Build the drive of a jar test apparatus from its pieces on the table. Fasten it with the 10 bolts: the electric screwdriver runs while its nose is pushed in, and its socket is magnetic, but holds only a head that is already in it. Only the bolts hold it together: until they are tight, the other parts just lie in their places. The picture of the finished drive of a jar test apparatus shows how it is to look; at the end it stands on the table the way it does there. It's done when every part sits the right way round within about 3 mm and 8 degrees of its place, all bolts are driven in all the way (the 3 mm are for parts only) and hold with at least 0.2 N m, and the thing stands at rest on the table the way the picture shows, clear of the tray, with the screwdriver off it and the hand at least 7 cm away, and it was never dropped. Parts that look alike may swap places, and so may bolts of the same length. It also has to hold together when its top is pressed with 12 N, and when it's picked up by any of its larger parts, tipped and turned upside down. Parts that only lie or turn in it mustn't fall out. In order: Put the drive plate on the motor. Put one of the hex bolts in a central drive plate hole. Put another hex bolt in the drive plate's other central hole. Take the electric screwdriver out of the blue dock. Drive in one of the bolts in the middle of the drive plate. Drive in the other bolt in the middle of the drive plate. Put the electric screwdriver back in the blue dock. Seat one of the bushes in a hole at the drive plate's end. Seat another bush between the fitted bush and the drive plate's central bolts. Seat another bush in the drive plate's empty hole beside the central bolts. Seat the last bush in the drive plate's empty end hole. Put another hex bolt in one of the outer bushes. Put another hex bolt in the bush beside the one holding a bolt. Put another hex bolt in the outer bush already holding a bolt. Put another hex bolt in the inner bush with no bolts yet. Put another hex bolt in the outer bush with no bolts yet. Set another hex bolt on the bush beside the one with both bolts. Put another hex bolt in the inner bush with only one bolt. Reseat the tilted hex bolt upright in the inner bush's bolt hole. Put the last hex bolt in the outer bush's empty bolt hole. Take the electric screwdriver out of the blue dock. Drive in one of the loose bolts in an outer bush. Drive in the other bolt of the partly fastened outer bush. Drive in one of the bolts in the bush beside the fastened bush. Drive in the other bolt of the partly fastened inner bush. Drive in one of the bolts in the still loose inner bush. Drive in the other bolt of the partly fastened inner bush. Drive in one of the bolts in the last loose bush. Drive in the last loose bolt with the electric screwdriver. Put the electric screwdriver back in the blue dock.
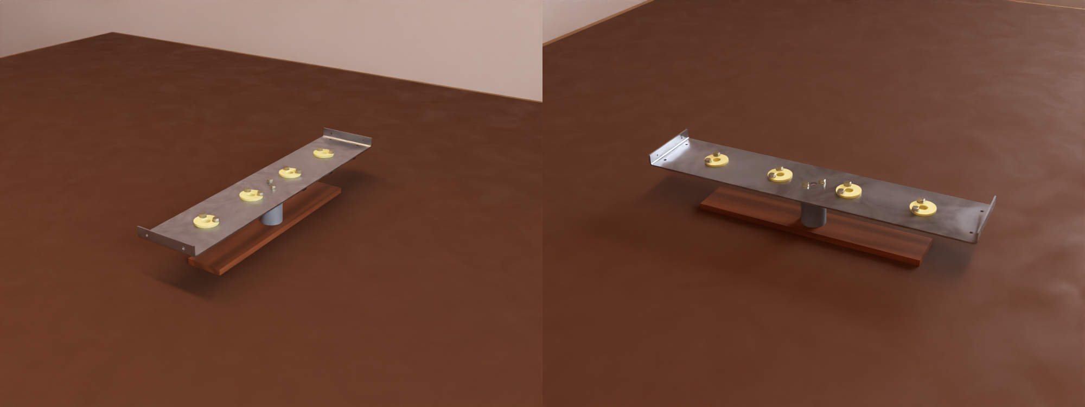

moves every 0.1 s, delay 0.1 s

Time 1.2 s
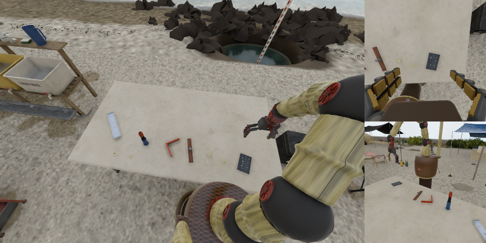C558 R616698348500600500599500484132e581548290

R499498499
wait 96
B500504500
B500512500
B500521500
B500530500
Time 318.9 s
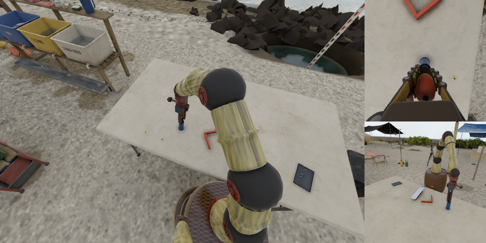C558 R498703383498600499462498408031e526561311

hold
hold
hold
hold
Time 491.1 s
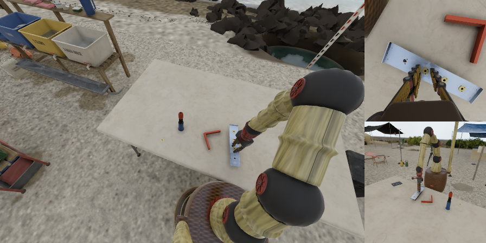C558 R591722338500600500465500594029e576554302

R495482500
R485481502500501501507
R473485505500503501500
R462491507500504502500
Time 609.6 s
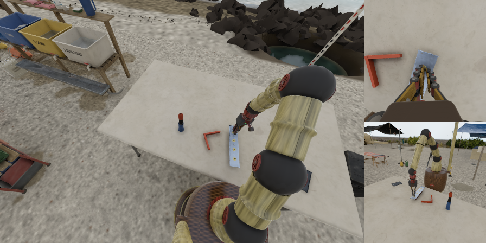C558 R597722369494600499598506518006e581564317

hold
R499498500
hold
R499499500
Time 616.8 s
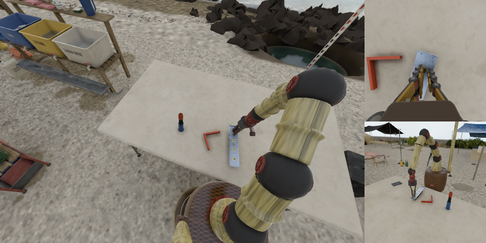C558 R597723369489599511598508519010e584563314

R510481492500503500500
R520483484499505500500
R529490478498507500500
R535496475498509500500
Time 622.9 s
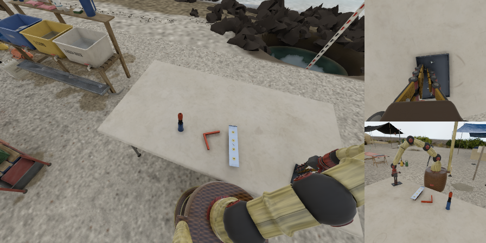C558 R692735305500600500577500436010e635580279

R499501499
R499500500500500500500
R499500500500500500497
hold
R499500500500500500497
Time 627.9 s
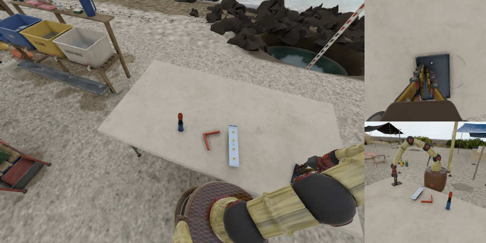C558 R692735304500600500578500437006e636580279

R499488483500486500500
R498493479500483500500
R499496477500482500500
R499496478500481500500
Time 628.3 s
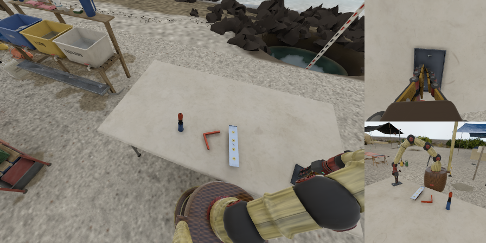C558 R692731297500600500589500454006e635577275

R499497478500481500500
R498497478500481500500
R498498478500481500500
R499498478500481500500
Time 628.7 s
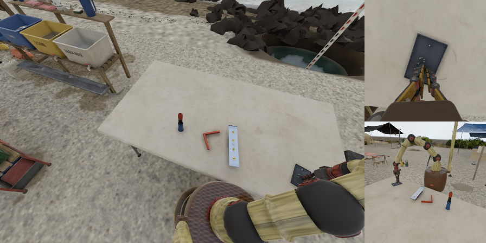C558 R692731288500600500598500481006e635575270

R499498477500481500500
R499499477500481500500
R499500478500482500500
R500501480499484500500
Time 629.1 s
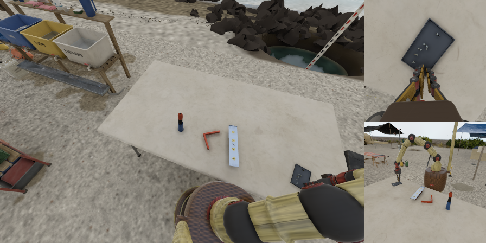C558 R692731279500600500600500509006e636574264

R500502484499487499500
R500503489500491499500
R499505494500495500500
R499504497
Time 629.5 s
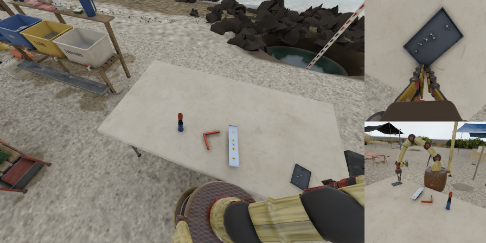C558 R693733273500600500597500526006e637574261

R499502499
hold
hold
hold
hold
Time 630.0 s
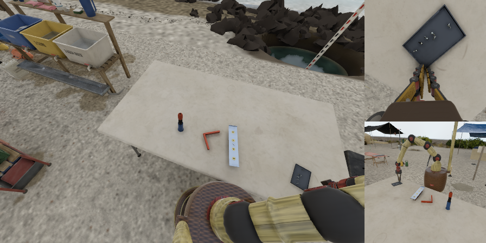C558 R693734273500600500596500527006e638576261

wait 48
R499499499
hold
hold
hold
hold
hold
hold
hold
hold
hold
hold
hold
hold
hold
hold
hold
hold
R499498499500500500504
hold
hold
hold
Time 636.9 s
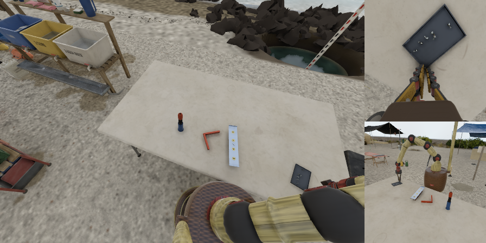C558 R693734272500600500596500527006e638576260

hold
hold
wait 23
R499498499501500500503
R499496500502500500500
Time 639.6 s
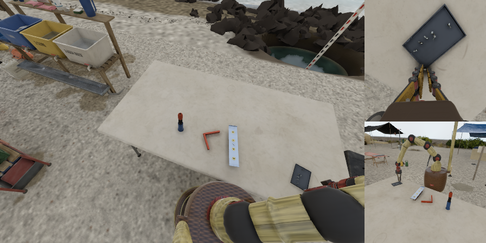C558 R693734272500600500596500527011e638576260

R499493500503501500500
R498493500507502501500e505497490
R497495499512502502500
R499497499516503503500
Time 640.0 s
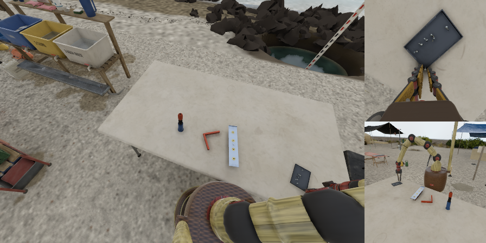C558 R693734273499600507597500525014e638576258

R498499500517503504500
R499498501518503503500
R498498501518503503500
R498498500518503503500
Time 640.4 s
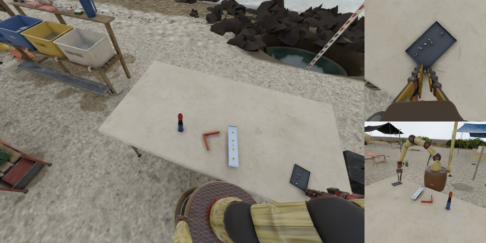C558 R692734274494595531598499520014e641578249

R499497500517503504500
R499499500514502503500
R499500500511502502500
R499502500507501501500
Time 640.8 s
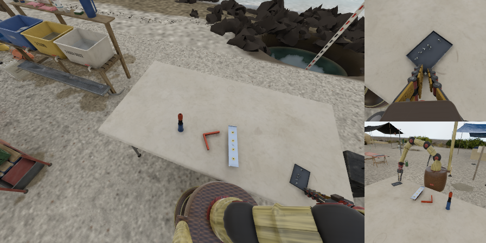C557 R692734274491586551599500517014e644584241

R499504500
hold
hold
hold
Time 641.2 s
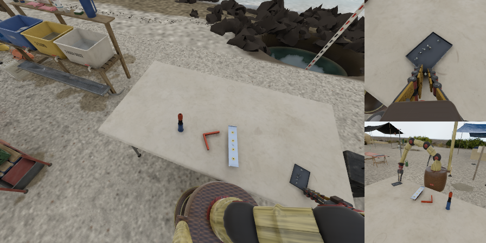C557 R692736274491583554599500516013e645587238

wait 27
R499499500500501500500
R499500500
R499500500500501500500
hold
hold
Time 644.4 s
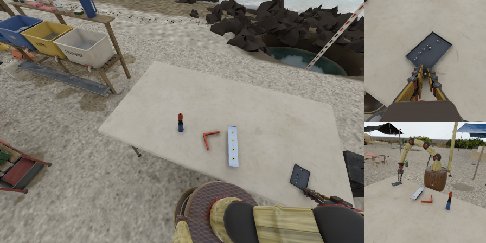C557 R692736275491584554599501515013e645587238

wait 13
R499500500501501500487
hold
hold
hold
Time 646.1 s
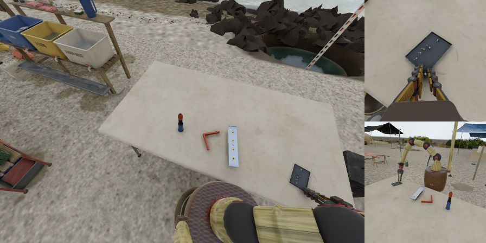C557 R693736275491583555599501514013e645587238

hold
hold
hold
hold
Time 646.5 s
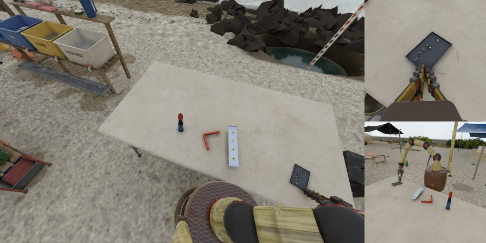C557 R692736275491583555599501514006e646587238

hold
hold
hold
hold
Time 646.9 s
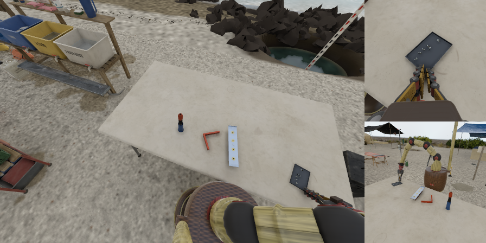C557 R692736275491583555599501514006e646587238

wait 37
R499496500
R498488501
R493481505499501500500
R484479513497503502500
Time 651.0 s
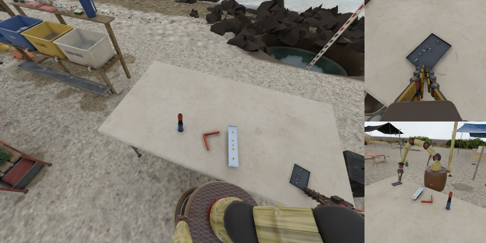C557 R691733275492583555599501514006e644586238

R475482521495505503500
R468487527494507503500
R464491530493508504500
R460493532493508505500
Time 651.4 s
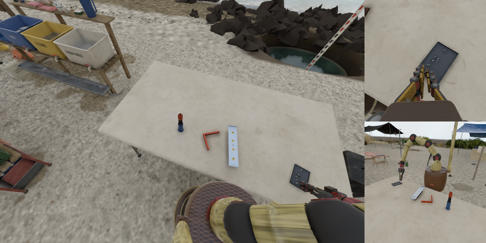C558 R681727285493587549600505505006e637575246

R459493533493509504500
R458494534493509504500
R458494535493509504500
R459493534493509504500
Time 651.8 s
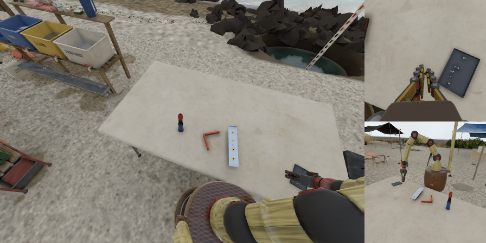C558 R664725299494592540599511490006e628566259

R459493534493510503500
R459492535494510503500
R458492535494510503500
R457492535493510503500
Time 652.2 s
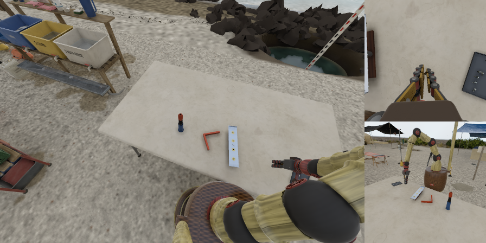C558 R646723313495595530596513474006e617560273

R458492535493510502500
R459493535494510502500
R460494534494510502500
R463493531494509502500
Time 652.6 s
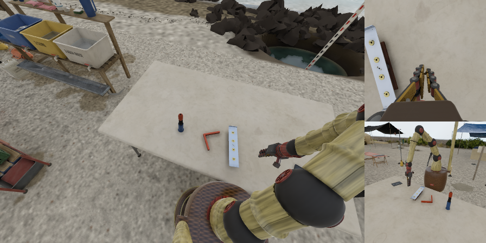C558 R628720328497598521590512459006e605554287

R465493529495509501500
R465494528495509501500
R463494529495509501500
R465495529495509501500
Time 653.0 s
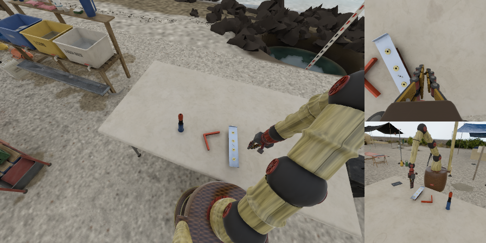C558 R613718341498599512584508447006e594552299

R467497527495509501500
R471500524496508501500
R475502520496507500500
R480504516497506500500
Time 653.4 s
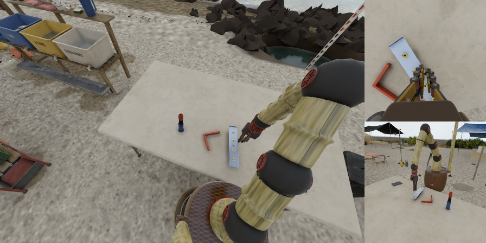C558 R600718352498600505577504437006e584553307

R485508511498504500500
R491510505
R497510502
R500506499
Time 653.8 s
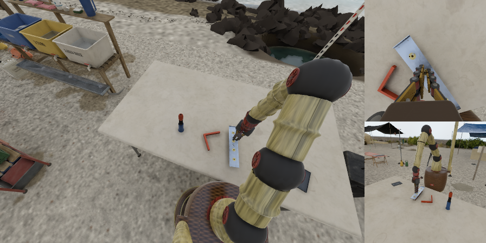C558 R595722356499600502574502433006e580556313

R501502499
hold
R500499499500501500500
hold
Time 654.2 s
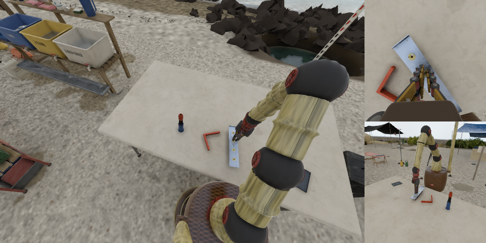C558 R595724356499600502574502433006e580558314

hold
hold
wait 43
R499498499501499502500
R500499498504498506500
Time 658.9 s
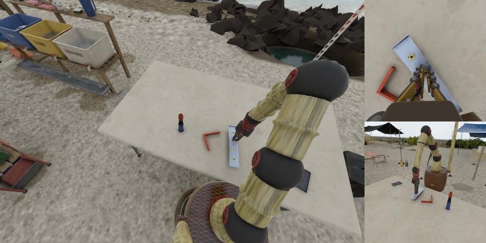C558 R595724356499600502574502433006e580558314

R502500498506498507500
R502501498505499505500
R501501498
hold
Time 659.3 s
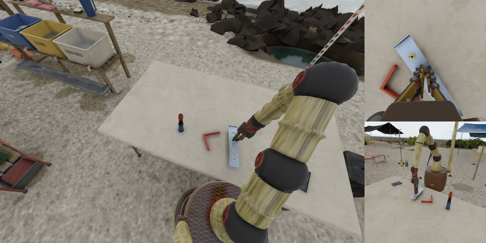C558 R595724356491599508575512435006e584558313

R499499498
hold
R499499498499500500500
R499499499498500502500
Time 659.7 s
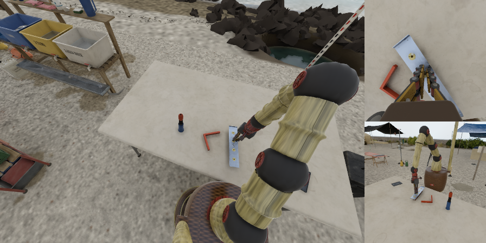C558 R595724356491599508575512435006e585558313

R499500500496500504500
R501501501494501506500
R501501500494500506500
R501500500496500503500
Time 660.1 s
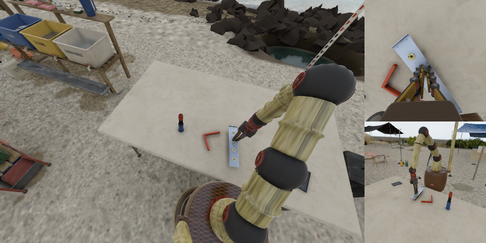C558 R595725356484599501574512433006e587560314

hold
hold
hold
hold
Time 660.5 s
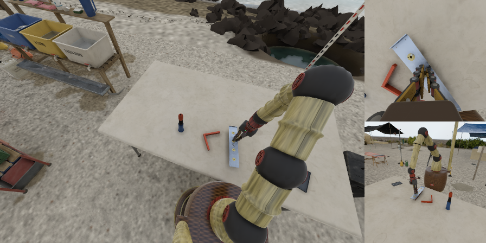C558 R595725356483599499573512433006e588562315

hold
hold
R500500499501500500514
R500500499501500500504
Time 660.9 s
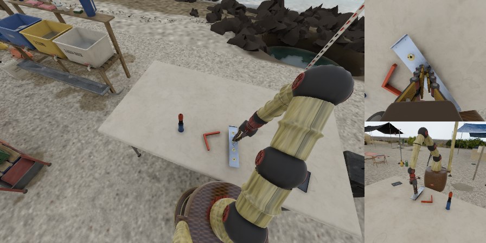C558 R595725356483599499574512433006e587562315

hold
hold
hold
hold
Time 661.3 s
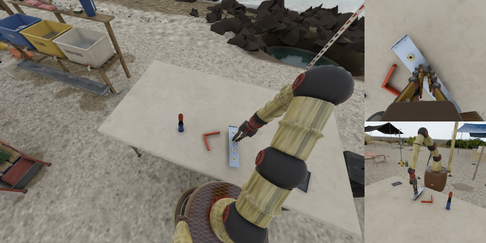C558 R596726356483599499574512433010e588562315

hold
hold
hold
hold
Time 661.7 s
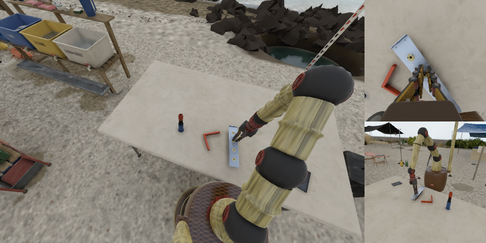C558 R596726356483599499574512433010e588562315

hold
hold
hold
hold
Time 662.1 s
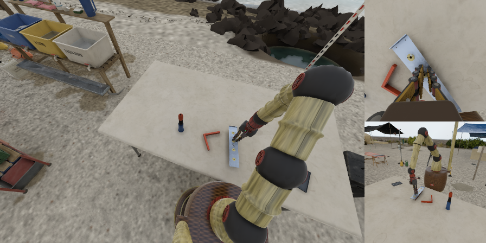C558 R596726356483599499574512433010e588562315

hold
hold
hold
hold
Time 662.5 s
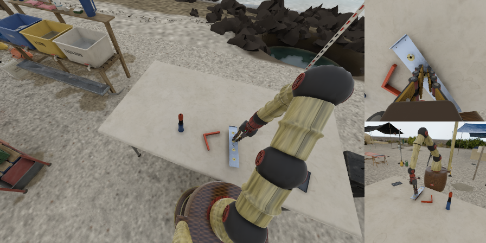C558 R596726356483599499574512433010e588562315

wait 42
R499497499
R500490498
R504482497500498500500
R515481492501492499500
R526486486502487499500
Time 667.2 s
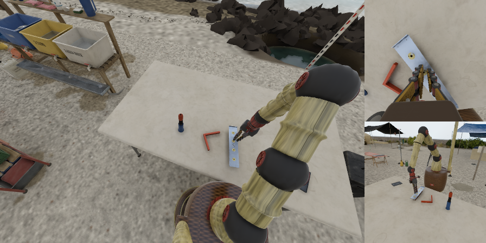C558 R597721355483599499575512435010e587560313

R533492482503483499500
R536496482503482498500
R535498482502481498500
R534500482502481498500
